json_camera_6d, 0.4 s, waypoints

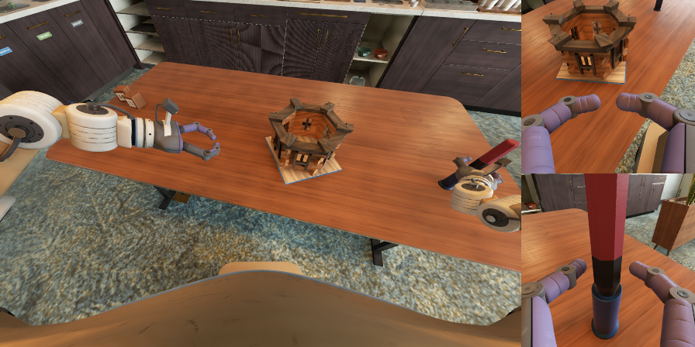R 730 -26 581, 76 -39 52, 63 64 -44, 46, tips 0 -32 146, 0 31 147. L -112 -84 456, 79 -1 61, 41 75 -52, 15, tips 0 16 130, 0 -15 130. Base. Head 0 55. Camera 596, 0 -57 -82
{"right": {"position": [0.730, -0.026, 0.581], "rotation": [0.161, -0.665, -0.729, 0.632, 0.637, -0.442], "gripper": 0.046, "thumb": [0.000, -0.032, 0.146], "index": [0.000, 0.031, 0.147]}, "left": {"position": [-0.112, -0.084, 0.456], "rotation": [0.455, -0.664, -0.593, 0.412, 0.748, -0.521], "gripper": 0.015, "thumb": [0.000, 0.016, 0.130], "index": [0.000, -0.015, 0.130]}, "base": [0.000, 0.000, 0.000], "head": [0.000, 0.961]}

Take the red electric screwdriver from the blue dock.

{"right": {"position": [0.730, -0.028, 0.582], "rotation": [0.162, -0.665, -0.729, 0.632, 0.637, -0.441], "gripper": 0.033, "thumb": [0.000, -0.025, 0.146], "index": [0.000, 0.024, 0.147]}, "left": {"position": [-0.112, -0.084, 0.456], "rotation": [0.449, -0.666, -0.596, 0.413, 0.746, -0.523], "gripper": 0.015, "thumb": [0.000, 0.016, 0.130], "index": [0.000, -0.015, 0.130]}, "base": [0.000, 0.000, 0.000], "head": [0.001, 0.961]}
